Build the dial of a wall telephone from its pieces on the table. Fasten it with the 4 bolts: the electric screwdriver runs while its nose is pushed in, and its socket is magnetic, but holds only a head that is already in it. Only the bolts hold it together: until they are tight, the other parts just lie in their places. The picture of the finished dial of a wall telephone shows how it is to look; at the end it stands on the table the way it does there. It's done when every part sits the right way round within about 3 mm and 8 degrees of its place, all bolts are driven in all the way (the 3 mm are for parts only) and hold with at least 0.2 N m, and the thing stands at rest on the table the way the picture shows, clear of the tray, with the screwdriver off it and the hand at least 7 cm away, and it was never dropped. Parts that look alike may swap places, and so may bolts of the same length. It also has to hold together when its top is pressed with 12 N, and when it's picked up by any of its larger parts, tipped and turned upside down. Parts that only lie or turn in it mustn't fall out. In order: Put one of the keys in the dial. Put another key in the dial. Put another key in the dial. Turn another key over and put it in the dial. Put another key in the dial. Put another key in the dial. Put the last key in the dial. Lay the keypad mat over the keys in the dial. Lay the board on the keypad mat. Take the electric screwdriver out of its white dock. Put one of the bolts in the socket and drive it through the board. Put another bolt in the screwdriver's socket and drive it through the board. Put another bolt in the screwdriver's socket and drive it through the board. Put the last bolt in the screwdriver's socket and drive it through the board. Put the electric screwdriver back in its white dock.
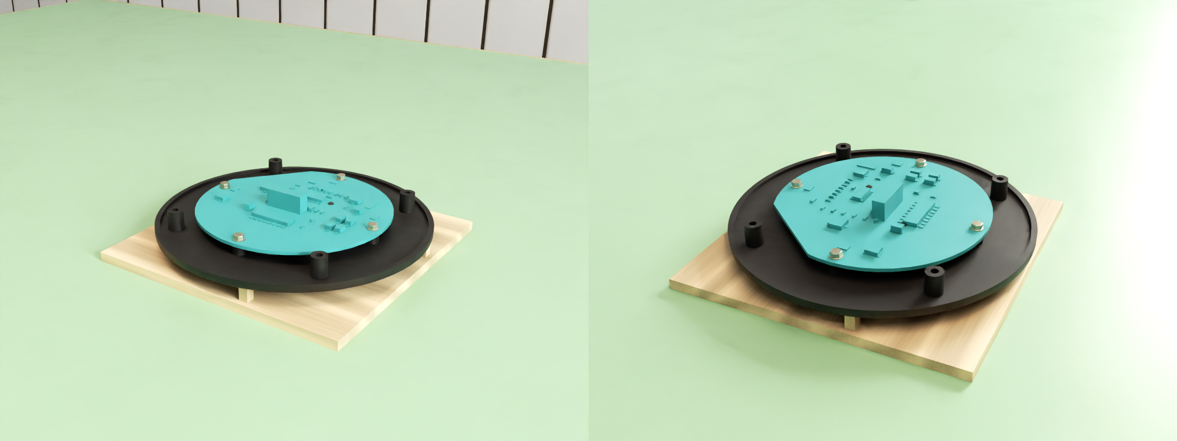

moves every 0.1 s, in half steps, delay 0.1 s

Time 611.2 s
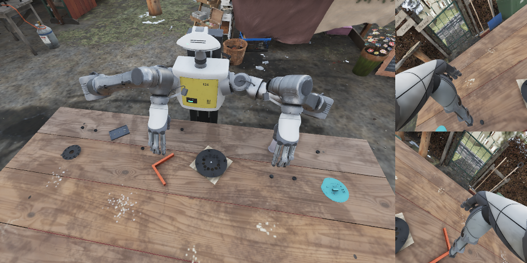C551 R467642360500600500484500401104t509490633i525612635m507613635r489613631e391615410 L571643346500600500516500599104t509510633i525388635m507387635r489387631e636646407

R497498503 L497498503
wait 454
L500496503
R499492502 L500490503
R499482502e501486498 L499480502e498486496
R499470504e500472497 L497470503e498472496
R499460504e500462497 L497460503e498462499
R499452504e500454497 L499452504e498454499
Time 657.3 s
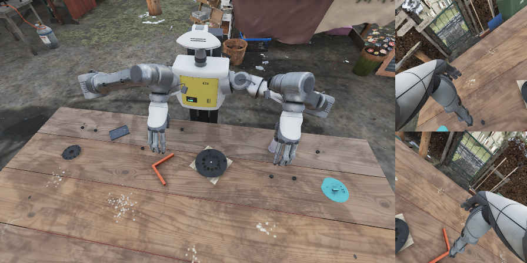C551 R467638360500600500484500401104t509490633i525612635m507613635r489613631e391612410 L571639346500600500516500599104t509510633i525388635m507387635r489387631e636643407

R499442502e501446498 L497442503e497446497
R499434502e500438497 L497434503e498438496
R497430503e498432496 L499428502e498432496
R497426503e497428495 L500424503e500430497
R497424503e495424490 L499424504e500428494
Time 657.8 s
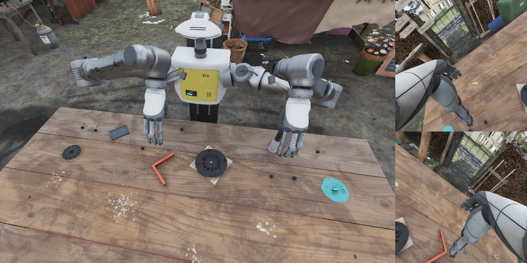C551 R467623360500600500484500401104t509490633i525612635m507613635r489613631e392597411 L571624346500600500516500599104t509510633i525388635m507387635r489387631e636627408

R497424503e493422486 L497424503e501428493
R497428503e492422482 L499426502e502428494
R497432503e489422479 L497430503e504432493
R497438503e487426475 L497438503e505438491
R497446503e487434472 L497446503e506446490
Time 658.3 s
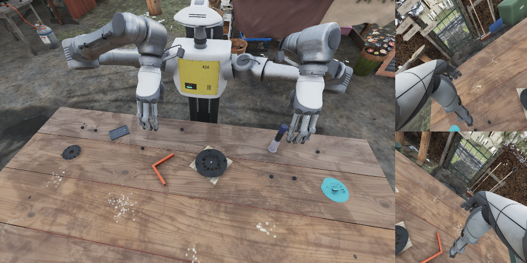C551 R467604360500600500484500401104t509490633i525612635m507613635r489613631e393579413 L571605346500600500516500599104t509510633i525388635m507387635r489387631e635608408

R499454502e485440471 L499452502e506454490
R499464502e484450470 L497462503e508464488
R497476503e485462471 L497476503e506476490
R497488503e486476474 L499488504e505490488
Re489486477
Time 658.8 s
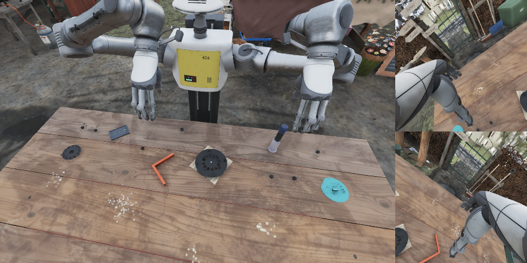C551 R467593360500600500484500401104t509490633i525612635m507613635r489613631e392568412 L571594346500600500516500599104t509510633i525388635m507387635r489387631e636597408

Re492494482 Le502500491
hold
hold
hold
L497494503
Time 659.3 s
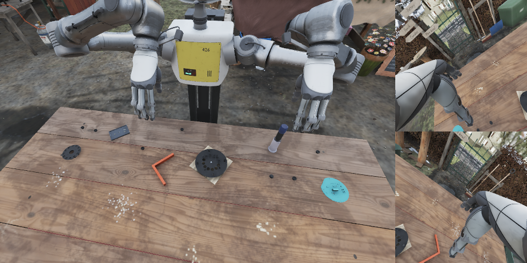C551 R467593359500600500484500401104t509490633i525612635m507613635r489613631e391566410 L572594346500600500516500599104t509510633i525388635m507387635r489387631e637597408

hold
hold
hold
B494502500
B481505500
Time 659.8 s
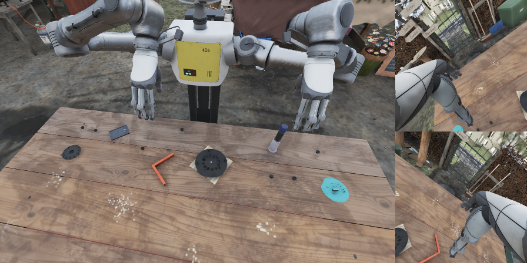C551 R467593360500600500484500401104t509490633i525612635m507613635r489613631e391566410 L571594346500600500516500599104t509510633i525388635m507387635r489387631e637597408

B466508500
B458510500
B459511500
B469508500
R495506488 B485504500
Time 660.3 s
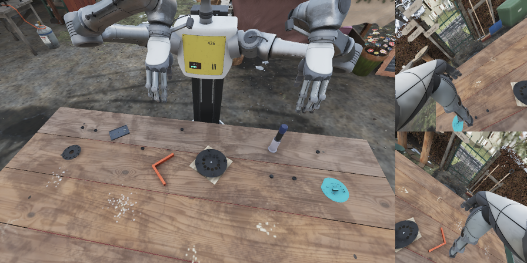C551 R475591379500600499484499401104t509490633i525612635m507613635r489613631e398566425 L580593366500600499516501599104t509510633i525388635m507387635r489387631e644596424

hold
hold
hold
hold
hold
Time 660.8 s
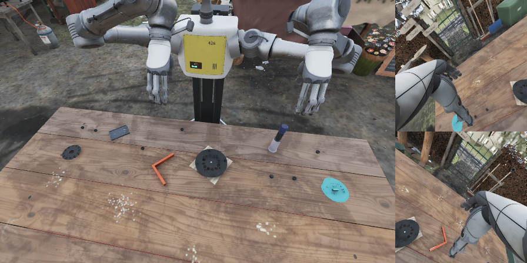C551 R474593377500600500484500401104t509490633i525612635m507613635r489613631e399566429 L579594364500600501516499599104t509510633i525388635m507387635r489387631e644597426

hold
hold
hold
hold
hold
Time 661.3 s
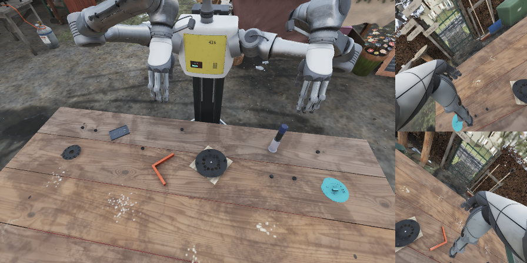C551 R475593378500600500484500401104t509490633i525612635m507613635r489613631e399566429 L580594365500600500516500599104t509510633i525388635m507387635r489387631e645597427

hold
L499498504
hold
hold
Li498500500m499509500r500503500
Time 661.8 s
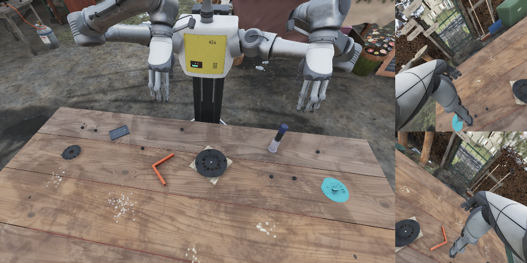C551 R475593379500600500484500401104t509490633i525612635m507613635r489613631e399566429 L580594365500600500516500599104t509510633i525388635m507387635r489387631e645597427

Li496500500m499532493r499526500
Li493500500m499556471r499558481
Li493500500m500551453r500563454
Lm502531455r501539446
Lr502513463
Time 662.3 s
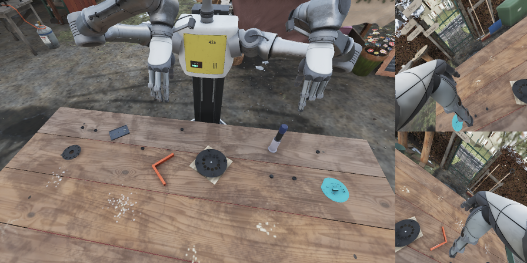C551 R475593379500600500484500401104t509490633i525612635m507613635r489613631e399566429 L580594365500600500516500599076t509510633i517388635m506448598r488452600e645597427

Lm501503490r501502486
Lr501500493
hold
Lm500500499
hold
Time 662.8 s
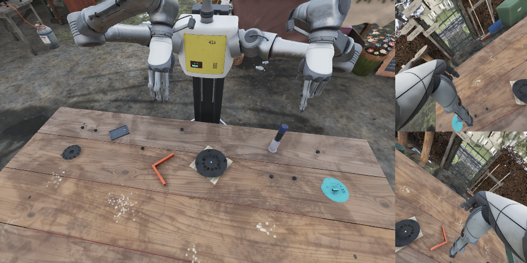C551 R475593379500600500484500401104t509490633i525612635m507613635r489613631e399566429 L580594365500600500516500599073t509510633i516388634m507453581r490456572e645597427

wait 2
Ri499500500m500497500
Ri497500500m499479497r499486501
Ri494500500m499449481r499458493
Ri493500499m500441454r500435464
Rm501459451r501449445
Rm501485466r502474453
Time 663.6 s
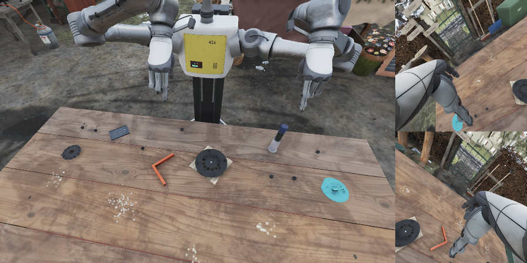C551 R475593379500600500484500401081t509490633i519612635m505562615r487568622e399566429 L580594365500600500516500599073t509510633i516388634m507453580r490456571e645597427

hold
Rm500500496r501499493
Rr500501495
hold
hold
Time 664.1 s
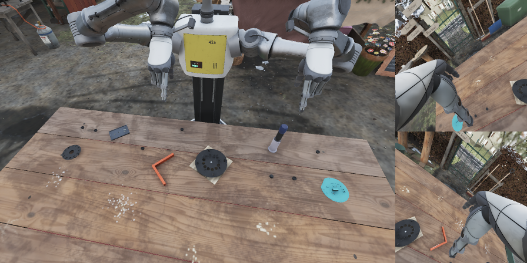C551 R475593379500600500484500401074t509490633i517612634m506547581r490543574e399566429 L580594365500600500516500599073t509510633i516388634m507453580r490456571e645597427

hold
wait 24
R502504504501500496500
R512512508503500487500
R523522510508502475500e490522496
R535530515513504464500
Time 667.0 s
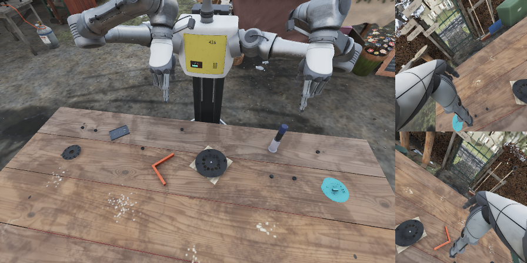C551 R477595379506600502484503401074t509490633i517612634m506547580r489544571e399568428 L580594365500600500516500599073t509510633i516388634m507453580r490456571e645597427

R545536524518506452500e479544497
R557538532524510439500e473554500
R563530540535518427500e469562502
R567518545546524418500e465574504
R565500547558530410500e462584509
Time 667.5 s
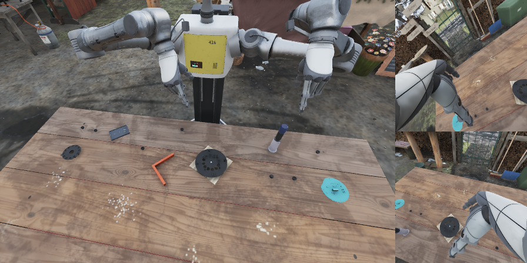C551 R494603387555581520483534408074t509490633i517612634m506547580r489544571e393578428 L580594365500600500516500599074t509510633i516388634m507453580r490456571e645597427

R555482543572538403500e459592517
R540462530587546398500e456598523
R516446512601552394500e455602530
R488440487615554393500e456606541 Le498502496
R455446458626556393500
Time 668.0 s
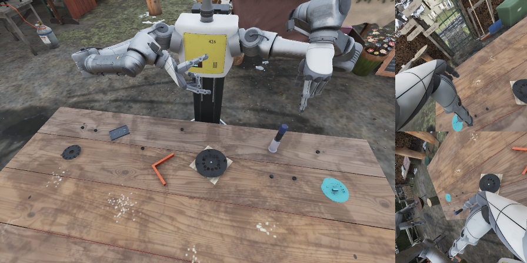C551 R507591393599490512514591462074t509490633i517612634m506547580r489544571e383600433 L580594365500600500516500599074t509510633i516388634m507453580r490456571e645596427

R422470428636556393500e461610556
R393500406643556392500
R372542398646556391500
R355586402647556390500
R349630418643556392500
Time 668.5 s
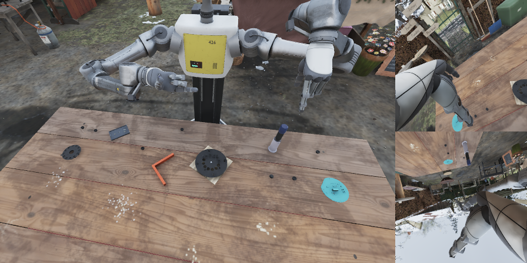C551 R480589368544459420589534532074t509490633i517612634m506547580r489544571e372623448 L580594365500600500516500599074t509510633i516388634m507453580r490456571e644597426

R349668442638560395500
R357694472630562401500
R370710505622566407500e487560582
R388706537611568416500
R409682555596568430500e493536563
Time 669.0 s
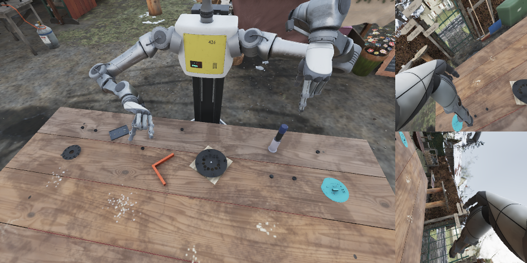C551 R442641358499557418573445461074t509490633i517612634m506547580r489544571e366641470 L579594365500600500516500599074t509510633i516388634m507453580r490456571e644597426

R428654564583564442500
R444630570572560454500
R457610574563552465500
R466590572554546472500
R473572564543538479500
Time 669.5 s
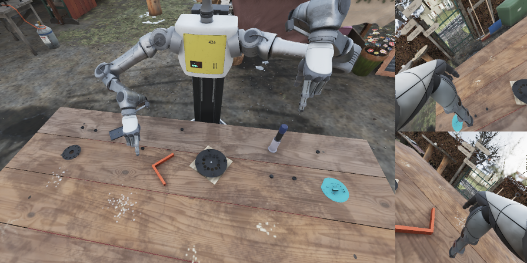C551 R426679377506595471514470406074t509490633i517612634m506547580r489544571e365648484 L579594365500600500516500599074t509510633i516388634m507453580r490456571e644598426

R481552552533528487500
R488532535522518493500
R494516519513510498500
hold
R500498503
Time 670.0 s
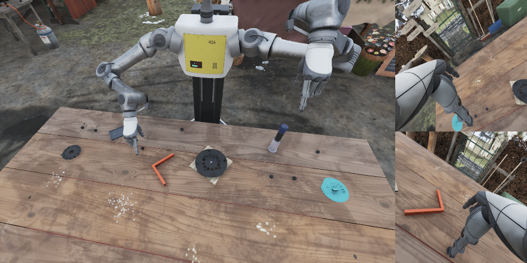C551 R422689388512599490493491401074t509490633i517612634m506547580r489544571e365650489 L579594365500600500516500599074t509510633i516388634m507453580r490456571e644598426

hold
R500498503
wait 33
Rt500504501i499493502
R498498506500502500500t501507501i499489502
R494496510500506500500t502510500i500487501
R492496512500508500500t502510500i500488500
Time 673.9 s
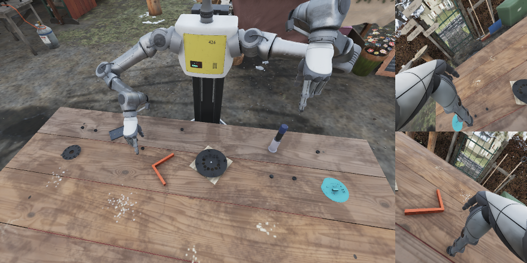C551 R422689388511599490493491401070t509492634i516609635m506547580r489544571e365649489 L579594365500600500516500599074t509510633i516388634m507453580r490456571e644598426

R492500512500510500500t501510500i500490497
R492508515500514500500t502510497i500490493
R491514516500518500500t502510494i500491491
R490516518499520502500t502510491i500491491
R490518518499522502500t503510491i501491495
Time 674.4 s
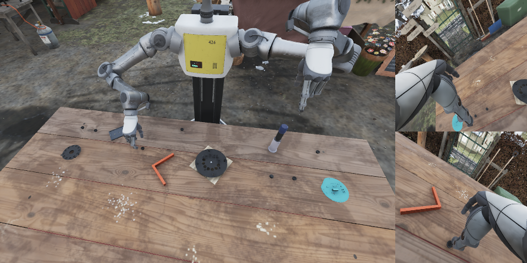C551 R420690391511599489483491402043t512509633i516588631m506547580r489544571e366652492 L579594365500600500516500599074t509510633i516388634m507453580r490456571e644598426

R490518518500522500500t502510494i501490498
R490518515500522500500t502509497i501497499
R491520513500520500500i500497499
R490522515500520500500t500503501
R490522515500522500500t499498503i501492498m500500499r500500499
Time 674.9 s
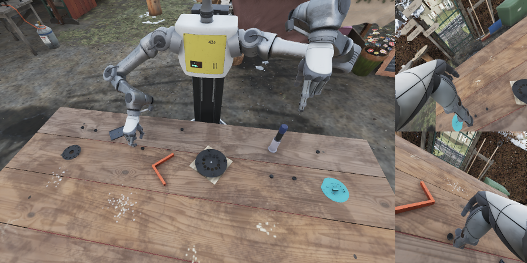C551 R417695395508599487463491408022t515524622i517577623m506547580r489544571e369660496 L579594365500600500516500599074t509510633i516388634m507453580r490456571e644598426

R490522515500522503500t500509500i503483494m500500496r500500497e516522503
R492522515500520503500t501521492i504477490r500500497
R492522515500520500500t501502498i499506502m500500502r500500501
R494522513500516500500t499494500m500500502
R494520513500512500500m500500502
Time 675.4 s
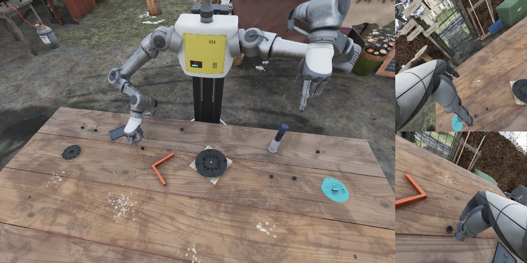C551 R415701398506599486446491416000t518538619i520559617m507547577r489544569e374666498 L579594365500600500516500599074t509510633i516388634m507453580r490456571e644597426

R494520510500510500500m500500501
R496518507500508500500
R498512506
hold
hold
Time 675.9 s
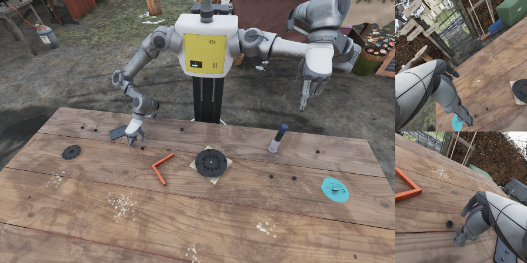C551 R413706400504599485439491421018t516527622i517575623m507547580r489544571e376670501 L579594365500600500516500599074t509510633i516388634m507453580r490456571e644597426

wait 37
R504502498
R512508492
R516516488
R516524488
R512526489
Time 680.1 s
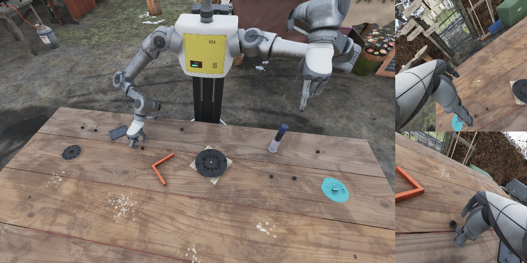C551 R415709399504599486439491421018t516527622i517575623m507547580r489544571e378672499 L579594365500600500516500599074t509510633i516388634m507453580r490456571e644597426

R510528495e509512492
R504520498
R500512500
R500504503
hold
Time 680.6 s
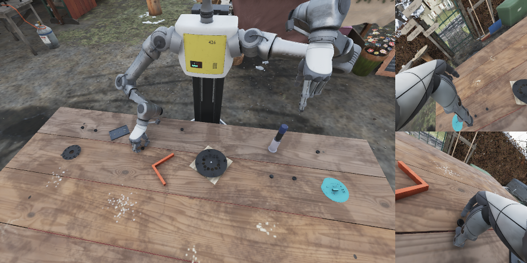C551 R417715397504599485439491421018t516527622i517575623m507547580r489544571e381674498 L579594365500600500516500599074t509510633i516388634m507453580r490456571e644598426

hold
Rt500499500
hold
hold
Rt500498501
hold
hold
hold
hold
Rt500498501
Rt500497501
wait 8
Rt499496501
hold
hold
hold
R499498502
R499496502
hold
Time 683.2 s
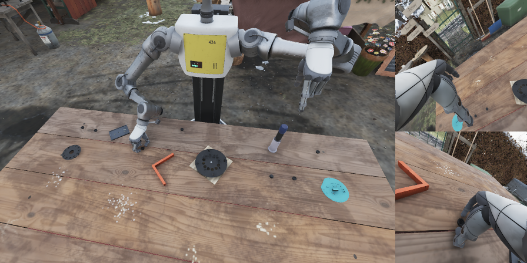C551 R417715397504599486439491421019t516526622i517575623m507547580r489544571e380674498 L580594365500600500516500599074t509510633i516388634m507453580r490456571e644598426

Rt500499500
hold
Rt500501500
Rt501502499
hold
hold
Rt500501500
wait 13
Rt500504500i500496500
Rt501505500
Ri501496500
